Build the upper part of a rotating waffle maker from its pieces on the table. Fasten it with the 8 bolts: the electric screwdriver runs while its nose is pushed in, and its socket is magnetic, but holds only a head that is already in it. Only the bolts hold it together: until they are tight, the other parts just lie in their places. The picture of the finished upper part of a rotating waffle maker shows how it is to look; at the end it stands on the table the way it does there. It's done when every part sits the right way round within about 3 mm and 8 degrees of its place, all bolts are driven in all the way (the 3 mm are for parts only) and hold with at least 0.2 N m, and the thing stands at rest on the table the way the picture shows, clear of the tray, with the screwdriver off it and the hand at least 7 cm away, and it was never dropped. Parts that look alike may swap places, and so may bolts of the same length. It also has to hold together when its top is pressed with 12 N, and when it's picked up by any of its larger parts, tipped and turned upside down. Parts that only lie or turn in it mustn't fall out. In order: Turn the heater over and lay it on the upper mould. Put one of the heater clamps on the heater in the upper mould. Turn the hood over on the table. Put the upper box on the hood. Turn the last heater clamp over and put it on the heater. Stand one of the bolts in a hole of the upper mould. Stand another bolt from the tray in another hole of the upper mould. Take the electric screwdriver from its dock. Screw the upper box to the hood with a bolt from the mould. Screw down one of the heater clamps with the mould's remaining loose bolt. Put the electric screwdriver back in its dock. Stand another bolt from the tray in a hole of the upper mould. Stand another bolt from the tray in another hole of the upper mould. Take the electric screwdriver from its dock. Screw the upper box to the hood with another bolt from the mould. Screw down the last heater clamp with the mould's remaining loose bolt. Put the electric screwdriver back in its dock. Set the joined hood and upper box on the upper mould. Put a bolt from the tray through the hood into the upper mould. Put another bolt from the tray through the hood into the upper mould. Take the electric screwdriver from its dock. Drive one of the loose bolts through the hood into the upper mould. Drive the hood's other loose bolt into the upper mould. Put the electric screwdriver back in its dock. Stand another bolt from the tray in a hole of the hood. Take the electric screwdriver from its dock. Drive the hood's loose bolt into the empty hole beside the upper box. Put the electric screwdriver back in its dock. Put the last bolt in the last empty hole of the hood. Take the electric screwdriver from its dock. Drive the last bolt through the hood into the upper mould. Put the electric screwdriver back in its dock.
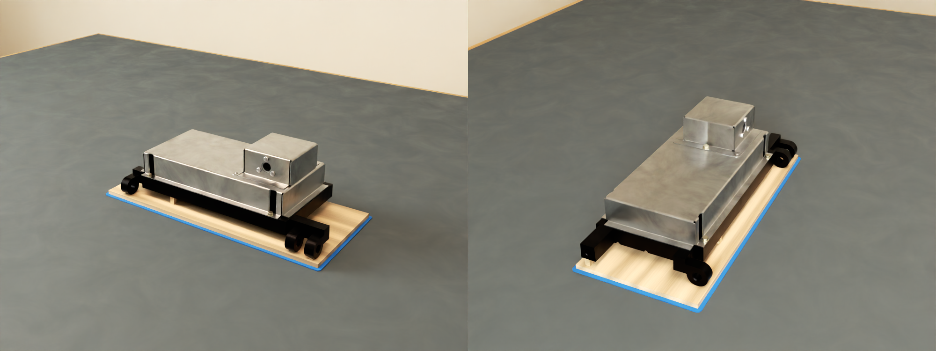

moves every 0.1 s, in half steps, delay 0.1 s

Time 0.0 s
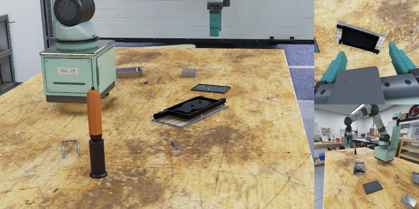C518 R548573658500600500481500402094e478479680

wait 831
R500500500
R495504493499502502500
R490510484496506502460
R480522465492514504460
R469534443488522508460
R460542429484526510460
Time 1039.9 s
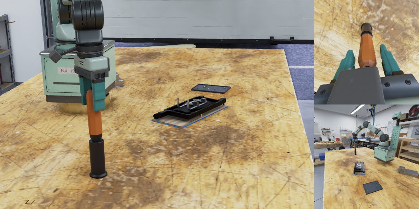C518 R458597550500600499556500417056e443503622

R502450501
R507450504502498501500
R518454507
R537462518504494501500
R561472532507488504500
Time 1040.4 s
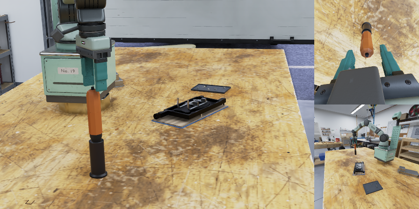C518 R462586552499600501558501418056e444498625

R578484546509484505460
R585490557510482503460
R585494567512482505460
R577496571512482505469
R573498578512482502500
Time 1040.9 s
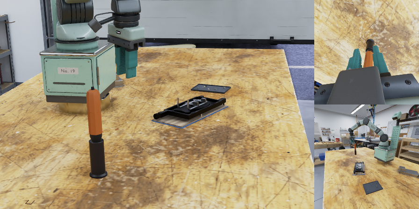C518 R484583567494599510570511429013e455496631

R568500581512482502500
R565502585512482502500
R563502588513482503500
R561502589513482503500
R560502591512482502500
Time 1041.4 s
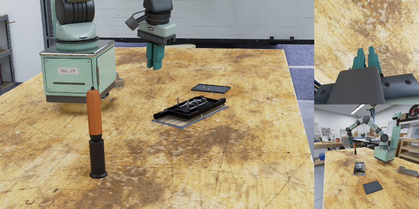C518 R501584589490598519580519443011e462493638

R560506594513482500500
R557508594513484500500
R555510594513484500500
R550510593513482500500
R552512594514482499500
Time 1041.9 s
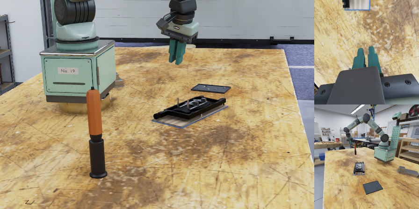C518 R516586614486595527588525459011e469491644

R549512595514484499500
R546512595514484499500
R547514601514482499500
R545516599514484499500
R542514597514484499500
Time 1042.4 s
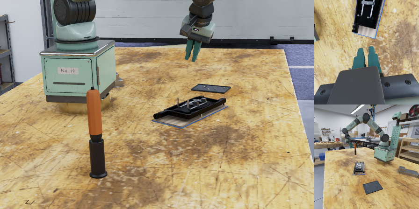C518 R529589639482591537593528476011e477493649

R540514600514484499500
R537518600515484497500
R535520599514484496500
R535520599514484496500
R535520599515484497500e538524523
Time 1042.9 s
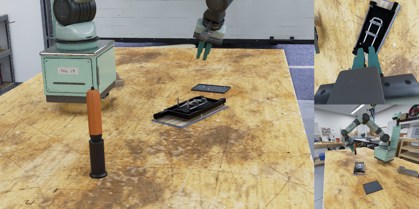C518 R540594667478586546596527496011e485498653

R535522599515486497500
R534526603514484496500
R531526601515486494500
R530528599515486494500
R528532601515486494500
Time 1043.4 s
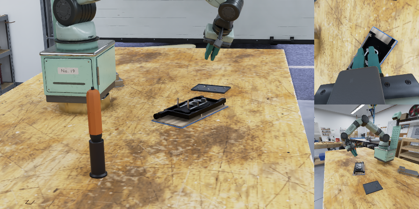C518 R548601691475581553597523511011e496506659

R525532598515486494500
R523534602517486496500
R520538602515486494500
R514542602516486493500
R510546599516488493500
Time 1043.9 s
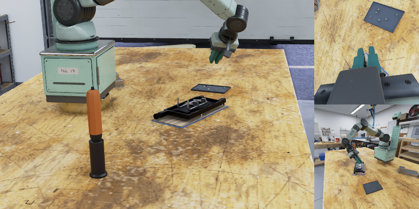C518 R554611720471574561595515528011e506519666

R507548599516488493500
R502550595516488493500
R499554590516488493500
R494558583516488493500
R489558574514490493500
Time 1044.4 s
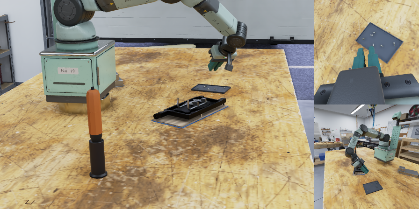C518 R554625744468566567592504540011e514536675

R488552562512492495500
R490538541508496496500
R495522519504498498500
hold
R499502502
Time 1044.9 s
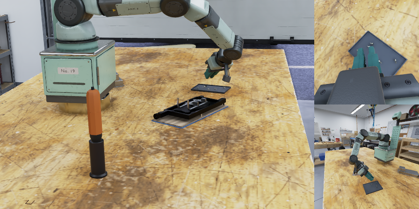C518 R552633752466564570590500543011e516545679

hold
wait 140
R500502500
R500508500
R500518500
R500528500501498498500
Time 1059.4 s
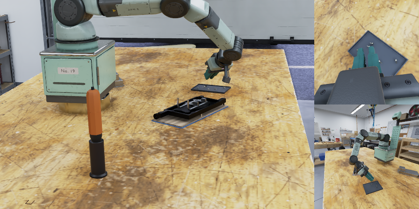C518 R552634752467564570590500543011e516546679

R499534502
R499534502
R500530500
R500520500
R499512502
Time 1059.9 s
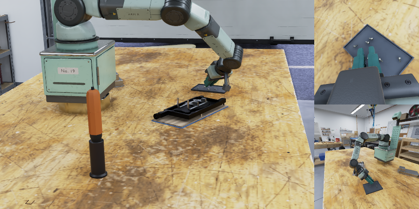C518 R552642752466563570590500544011e517553680

hold
hold
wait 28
R500502500500502500500
R500502500500506500500e500494500
R500504500500506500500
